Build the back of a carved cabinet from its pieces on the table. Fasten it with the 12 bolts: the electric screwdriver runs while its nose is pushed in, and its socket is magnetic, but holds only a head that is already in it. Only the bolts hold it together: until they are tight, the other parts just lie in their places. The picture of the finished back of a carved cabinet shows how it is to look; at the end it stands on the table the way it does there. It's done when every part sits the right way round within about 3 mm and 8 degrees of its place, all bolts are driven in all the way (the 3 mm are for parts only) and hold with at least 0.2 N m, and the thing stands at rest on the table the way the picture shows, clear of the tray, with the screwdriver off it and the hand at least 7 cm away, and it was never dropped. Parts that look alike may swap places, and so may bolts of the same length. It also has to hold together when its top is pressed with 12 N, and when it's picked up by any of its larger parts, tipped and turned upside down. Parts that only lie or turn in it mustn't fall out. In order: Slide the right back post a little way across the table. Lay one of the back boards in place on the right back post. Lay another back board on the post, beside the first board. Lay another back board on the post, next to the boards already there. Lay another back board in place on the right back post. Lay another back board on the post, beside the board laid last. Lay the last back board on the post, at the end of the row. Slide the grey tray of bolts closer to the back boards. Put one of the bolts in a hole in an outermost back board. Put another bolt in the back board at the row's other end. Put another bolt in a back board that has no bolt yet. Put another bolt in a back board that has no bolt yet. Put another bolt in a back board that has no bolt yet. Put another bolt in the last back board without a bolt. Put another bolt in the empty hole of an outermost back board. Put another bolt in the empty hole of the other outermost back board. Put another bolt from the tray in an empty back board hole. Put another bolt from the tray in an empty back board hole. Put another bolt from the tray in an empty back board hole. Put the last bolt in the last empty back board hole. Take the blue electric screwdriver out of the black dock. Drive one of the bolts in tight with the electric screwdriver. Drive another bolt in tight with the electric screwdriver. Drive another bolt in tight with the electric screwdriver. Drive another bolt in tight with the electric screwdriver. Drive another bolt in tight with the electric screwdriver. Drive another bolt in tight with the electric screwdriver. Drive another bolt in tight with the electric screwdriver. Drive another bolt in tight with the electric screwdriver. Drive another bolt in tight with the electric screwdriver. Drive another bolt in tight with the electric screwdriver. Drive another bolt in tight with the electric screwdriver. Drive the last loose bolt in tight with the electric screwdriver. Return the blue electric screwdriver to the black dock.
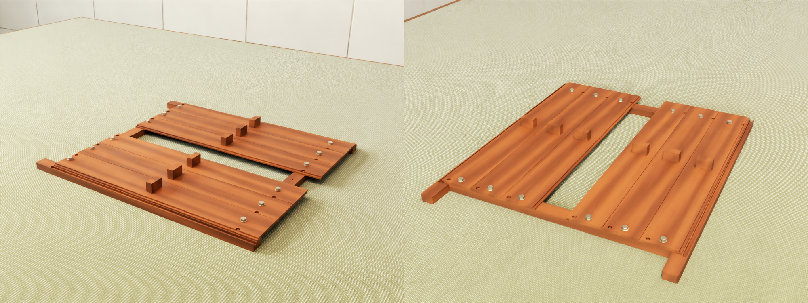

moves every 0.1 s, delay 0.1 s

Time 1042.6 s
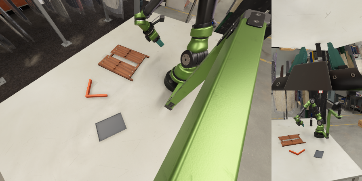C561 R549602404567572518474500597060e560507367

R545483512498510511500
R545482511498510512500
R545482510499511512500
R545481508500511512500
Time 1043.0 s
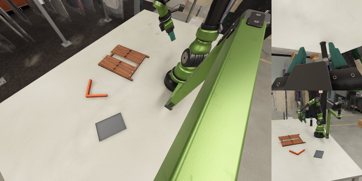C561 R568595410555583505489501599060e569502352

R545481506500511512500
R545481504500511512500
R544481502500512513500
R542480501501512513500
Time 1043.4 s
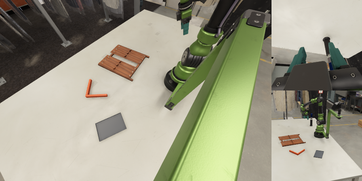C561 R587587413538592497506500600060e572501344

R541480502502512513500
R540480502503512513500
R539480502503512512500
R539480502504511512500
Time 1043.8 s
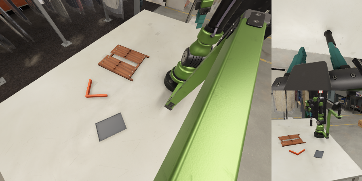C561 R605578414518598495524501597060e574501344

R540482503504510511500e503503521
R542487506503508508500
R545490509502506505500e503509540
R544494509501504503500e504511541
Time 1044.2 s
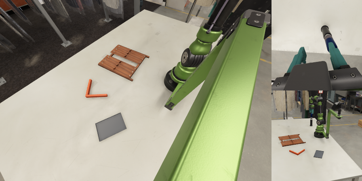C561 R621571416501600499537501593060e576502353

R535499509e505512537
R526500507
R516500504501500499500e503507515
R507500502
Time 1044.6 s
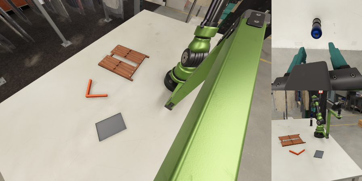C561 R636569419498600499540501592060e579507368

hold
hold
hold
hold
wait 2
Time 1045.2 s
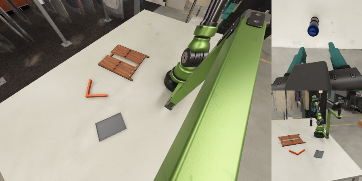C561 R638569420499600501540500592060e579508370

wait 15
R500501500
R498504500
R496509501
R493517502
R490524503
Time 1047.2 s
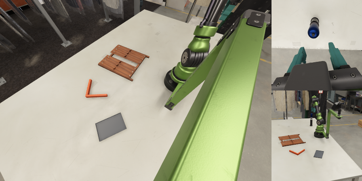C561 R637572420499600501540500592060e578508369

R488530504
R487533504
R489532503
R491529503
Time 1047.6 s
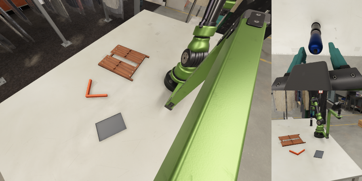C561 R632585422499600500540500592060e577508370

R494524502
R496519501
R498512501
R499506501
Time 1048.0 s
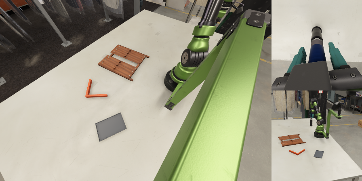C561 R630595422499600500540500592060e576509373

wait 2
R500500500500500500460
R500500500500500500460
R500500500500500500460
hold
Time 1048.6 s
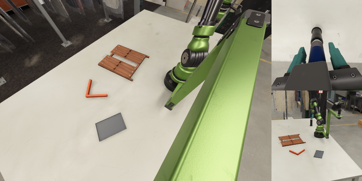C561 R629596423499600500540500592060e576510374

R500500500500500500460
R500500500500500500460
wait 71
R500499499
R500497499
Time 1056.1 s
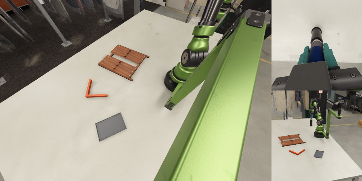C561 R629596423499600501540500592034e576510374

R500492500
R500482500
R500470501
R500460500
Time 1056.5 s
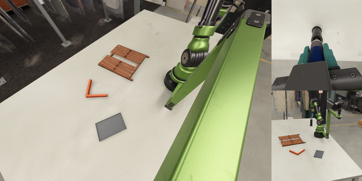C561 R629591423499600500540500592034e576509372

R500455500
R498454500
R493457499
R484466497
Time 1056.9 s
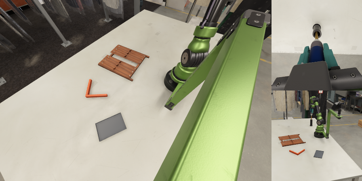C561 R629572422499600500540500592034e576506367

R474477496500499500500
R462489497500497500500
R454499499499494501500
R450505503499490501500
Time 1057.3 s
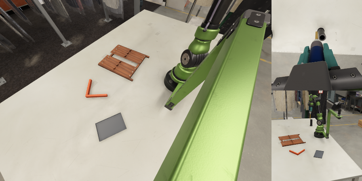C561 R616564421499600500537500593034e574503357

R449508506500488500500
R449510507500487500500
R449510506500487500500
R449509503500488501500
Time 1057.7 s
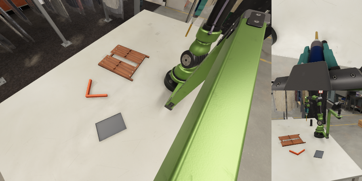C561 R594568423499600499520501598034e573501349

R448508500500489501500
R449508498500489500500
R449508495500489500500
R449508491500489501500
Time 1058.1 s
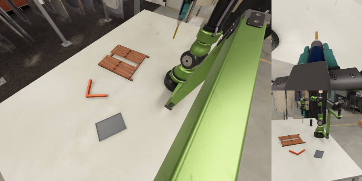C561 R572572423500600499504501600034e572501346

R450507488500489501500
R451507485500489500500
R451507482500490500500
R452507479500490501500
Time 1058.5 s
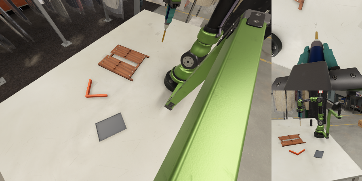C561 R551576417500600499487501599034e571501344

R454508476500489501500
R457508472500488500500
R460509471500488500500
R465511473500489501500
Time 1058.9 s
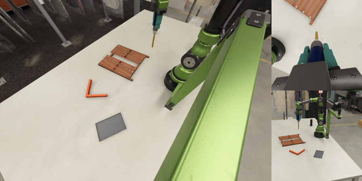C561 R532579406500600499471500596034e571501342

R472513477500491501500
R482515483500494500500
R490514491500497500500
R496511497
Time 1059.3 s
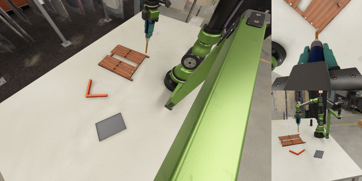C561 R521586397500600500460500592034e569501342

R499506499
R500502500
hold
hold
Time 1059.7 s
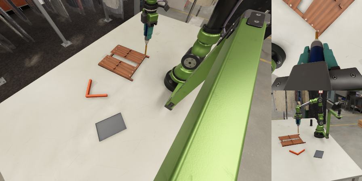C561 R521588397500600500460500592034e568501342

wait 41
R500501500
R499502501
R498505503
R497507505
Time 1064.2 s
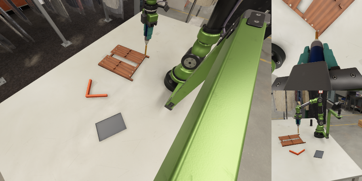C561 R521589397500600500460500592034e568501343

R498507504
R498506503
R499504501
R500503500
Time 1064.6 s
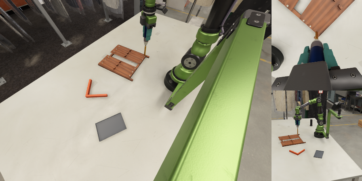C561 R520592399499600500460500592034e565501345

R500503500
R500504500
R500503500
R500504500
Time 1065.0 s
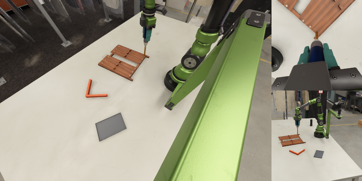C561 R520593399500600500460500592034e565501345

R500504500
R500504500
hold
hold
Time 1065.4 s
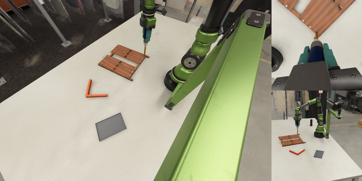C561 R519594399500600499460501592034e564501346

hold
R500503500
hold
R501504500
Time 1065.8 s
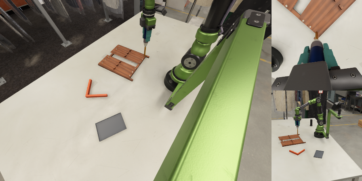C561 R519594399500600499460501592034e564501346

hold
hold
hold
R500504500
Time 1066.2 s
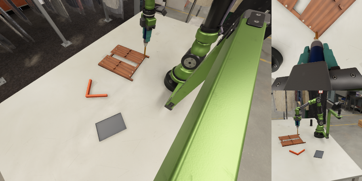C561 R520594399499600499460501592034e564501346

hold
hold
hold
R501504500
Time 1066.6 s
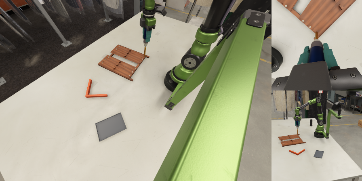C561 R520595399500600499460501592034e564501346

hold
hold
hold
R500504500
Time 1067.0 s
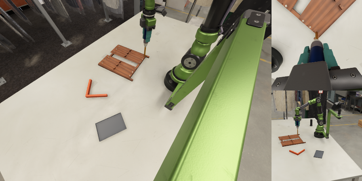C561 R520595399499600499460501592034e564501346

hold
hold
hold
R501504500
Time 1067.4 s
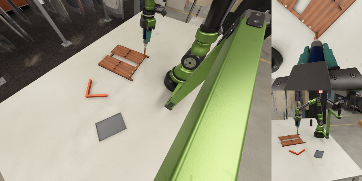C561 R520595399500600499460501592034e564501346

hold
R500504500
hold
hold
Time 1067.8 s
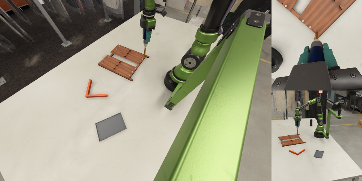C561 R520595399500600499460501592034e564502346

hold
hold
hold
hold
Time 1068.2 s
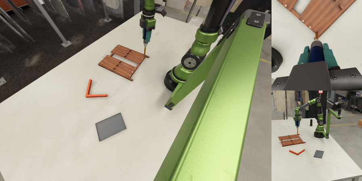C561 R519595399500600499460501592034e564502346

hold
hold
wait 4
R500502500
R500500500500500500500
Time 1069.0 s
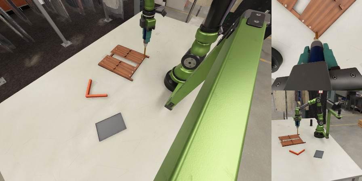C561 R519595399500600499460501592034e564502346

R497499498502500497500
R492500493506500493500
R488501488510500490500
R486503486512500488500
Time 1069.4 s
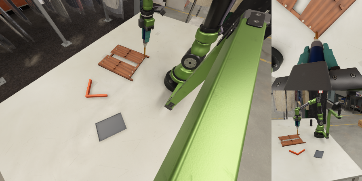C561 R518594398505600503460499592034e563502346

R485505485513500487500
R485506485513500487500
R487506486512500489500
R489504489510500491500
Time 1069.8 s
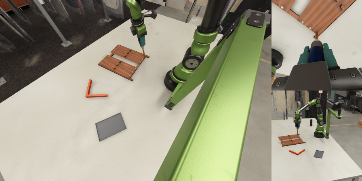C561 R512596391523595522459489591034e557503345

R493500493506500494500
R497494497
R501490501497500503500
R503489504492500508500
